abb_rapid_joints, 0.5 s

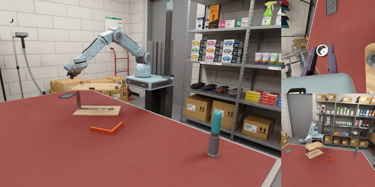R joints -13 59 -12 73 -69 75 -24, 696 -80 221, 3 -79 -61, -60 47 -65, 25. Torso joints 588. Base. Camera 1219 1221 450, -66 -71 -26, -73 68 1
MoveAbsJ [-13.0,58.6,-12.0,73.0,-69.5,75.3,-24.4], vmax, fine, tool0;
g_MoveTo 25.3;
Set_torso [587.6];
Set_base [0.0,0.0,0.0];

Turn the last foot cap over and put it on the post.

MoveAbsJ [-20.3,61.3,-13.2,68.2,-76.6,81.1,-56.2], vmax, fine, tool0;
g_MoveTo 21.3;
Set_base [0.0,0.2,0.0];
